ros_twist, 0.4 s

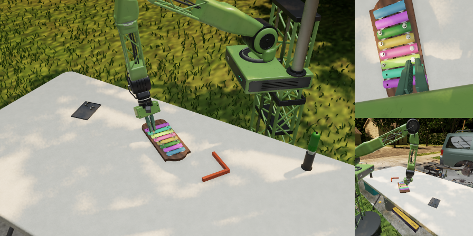R 607 198 41, -19 39 -90, 94 34 -5, 8. Base. Camera 732 1566 1123, -14 -80 -59, -99 17 1

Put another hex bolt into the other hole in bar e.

twist: {linear: {x: -0.002, y: 0.000, z: -0.019}, angular: {x: 0.00, y: 0.00, z: 0.00}}
gripper: {position: 0.000}
cmd_vel: {linear: {x: 0.000, y: 0.000}, angular: {z: 0.000}}
